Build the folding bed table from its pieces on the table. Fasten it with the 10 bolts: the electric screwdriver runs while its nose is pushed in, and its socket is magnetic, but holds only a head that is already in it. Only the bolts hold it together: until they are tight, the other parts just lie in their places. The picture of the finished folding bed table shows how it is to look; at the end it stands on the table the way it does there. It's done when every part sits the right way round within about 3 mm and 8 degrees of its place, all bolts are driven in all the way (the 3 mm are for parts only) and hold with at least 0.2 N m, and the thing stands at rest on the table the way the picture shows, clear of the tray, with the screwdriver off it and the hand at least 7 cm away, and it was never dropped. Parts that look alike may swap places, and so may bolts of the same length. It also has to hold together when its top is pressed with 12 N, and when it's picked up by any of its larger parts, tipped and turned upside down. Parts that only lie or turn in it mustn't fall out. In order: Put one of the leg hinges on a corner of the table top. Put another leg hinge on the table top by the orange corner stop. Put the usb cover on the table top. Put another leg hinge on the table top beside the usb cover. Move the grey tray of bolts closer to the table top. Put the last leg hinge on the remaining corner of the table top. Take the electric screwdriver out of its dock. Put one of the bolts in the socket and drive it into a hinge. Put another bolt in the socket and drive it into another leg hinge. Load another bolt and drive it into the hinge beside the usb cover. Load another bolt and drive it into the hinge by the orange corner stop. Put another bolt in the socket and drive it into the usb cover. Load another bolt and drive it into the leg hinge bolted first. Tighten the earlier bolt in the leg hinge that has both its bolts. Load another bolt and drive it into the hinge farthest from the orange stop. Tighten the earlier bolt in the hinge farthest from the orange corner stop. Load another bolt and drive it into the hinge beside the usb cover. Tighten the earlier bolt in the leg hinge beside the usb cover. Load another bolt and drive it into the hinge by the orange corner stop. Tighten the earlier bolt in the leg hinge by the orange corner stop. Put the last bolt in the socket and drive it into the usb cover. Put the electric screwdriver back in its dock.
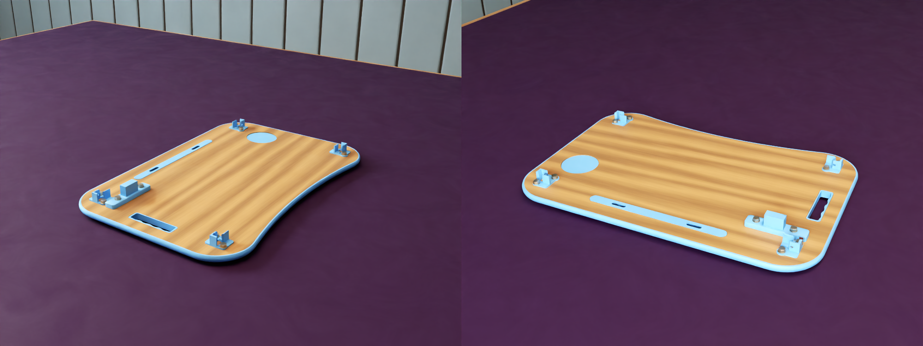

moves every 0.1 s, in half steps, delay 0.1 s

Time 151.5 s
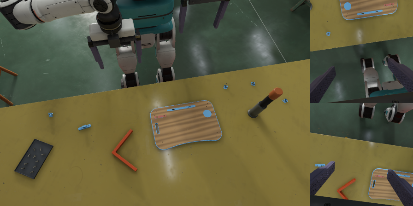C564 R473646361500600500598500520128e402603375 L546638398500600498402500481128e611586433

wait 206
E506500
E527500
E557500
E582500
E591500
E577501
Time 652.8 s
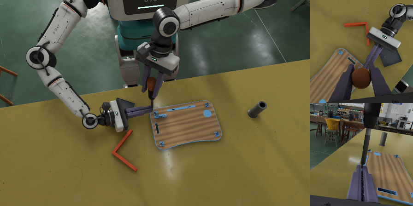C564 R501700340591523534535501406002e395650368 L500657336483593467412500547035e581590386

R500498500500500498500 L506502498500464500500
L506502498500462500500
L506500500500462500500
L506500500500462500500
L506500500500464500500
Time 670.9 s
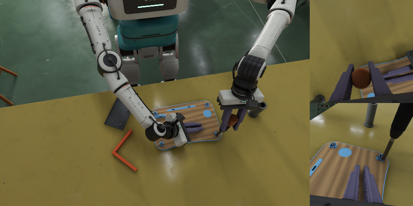C564 R557712323577558528534500406010e462647360 L575675309504593463400501492035e608604398

hold
hold
hold
hold
L500512500
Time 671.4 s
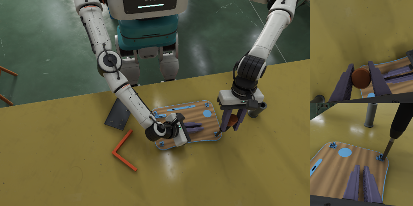C564 R557712323577557528534500406010e462647360 L575675309504593463400500492035e608604398

hold
hold
hold
hold
hold
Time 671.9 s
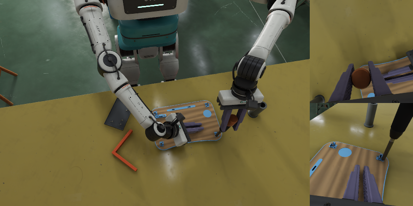C564 R557712323577557528534500406010e462647360 L575675309504593463400501492035e608604398

hold
L502512500
hold
hold
hold
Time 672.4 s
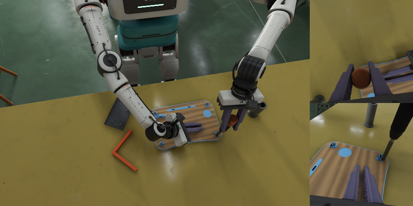C564 R557712323577558528534500406010e462647360 L575676309504593463400500492035e608604398

hold
hold
L500512500
hold
hold
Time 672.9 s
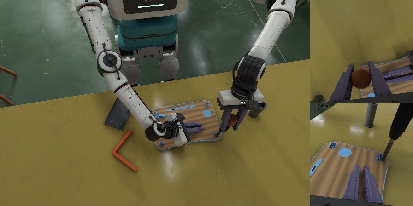C564 R557712323577558528534500406010e462647360 L575676309504593463400500492035e608604398

hold
hold
hold
hold
hold
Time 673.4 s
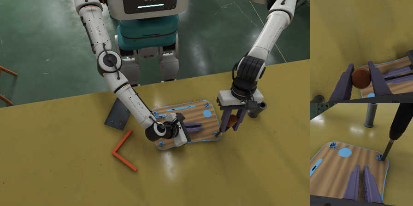C564 R557712323577558528534500406010e462647360 L575676309504593463400501492035e608604398

L500512500
hold
hold
hold
hold
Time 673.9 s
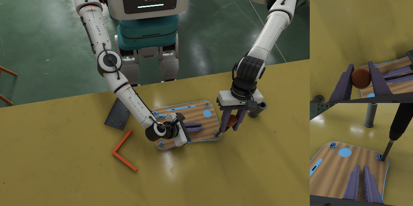C564 R557712323577558528534500406010e462647360 L575676309504593463400501492035e608604398

hold
hold
hold
L502508500
L502502500
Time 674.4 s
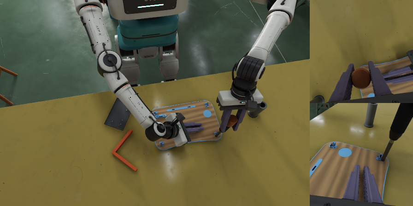C564 R557712323577558528534500406010e462647360 L575676309504593463400501491034e608604398

L500498500
hold
hold
hold
hold
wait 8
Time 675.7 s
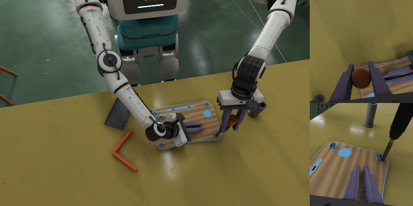C564 R557712323577557528534500406010e462647360 L575676309504593463400501492034e608604398

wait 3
L500498500
L500492500
L500484500
L500476502
L500474504
L504486508
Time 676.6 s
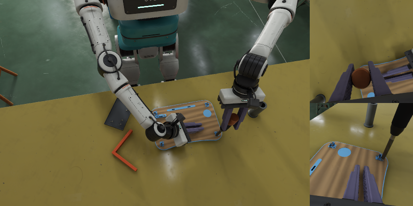C564 R557712323577557528534500406010e462647360 L575673309503593463400500492034e608603399

L507492514
L509496520e511492518
L507498518
L504500512
L502502504
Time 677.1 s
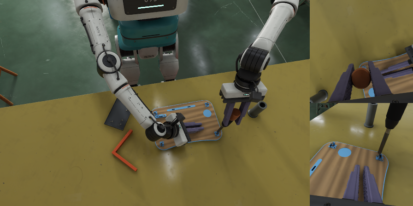C564 R557712323577557528534500406010e461648360 L577671314503593463400500492034e611602402

L502504500
L500504500
L500502500
hold
hold
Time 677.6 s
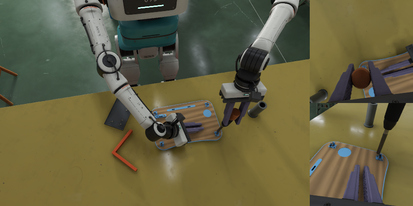C564 R557712323577557528534500406010e461647360 L577672314503593463400500492034e611602403

hold
hold
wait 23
L500500502
hold
L500502502
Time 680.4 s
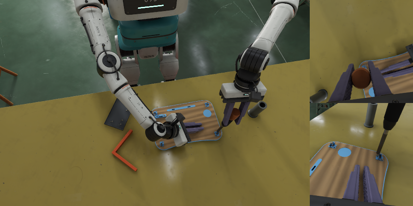C564 R557712323577557528534500406010e461647360 L577673314503593463400500492034e611602403

L500502500
L502504500
L502504500
L500504500
hold
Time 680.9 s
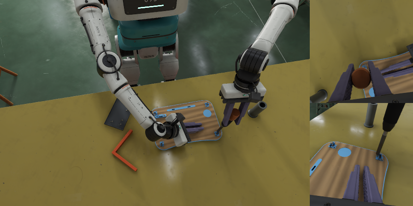C564 R557712323577557528534500406010e461647360 L577674314503593463400500492034e612603403

L500500498
L500500498
L500502498
L500502500
L500502500
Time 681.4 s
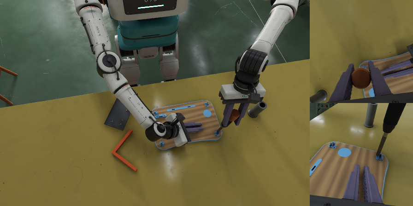C564 R557712323577557528534500406010e461647360 L577674314503593463400500492034e611603402

hold
hold
hold
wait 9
L500502500
L500506500
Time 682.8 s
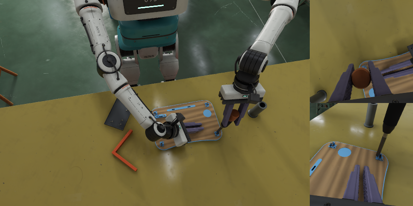C564 R557712323577557528534500406010e461647360 L577675314503593463400500492034e611603402

L500510500
L500514500
L500514500
L500514500
hold
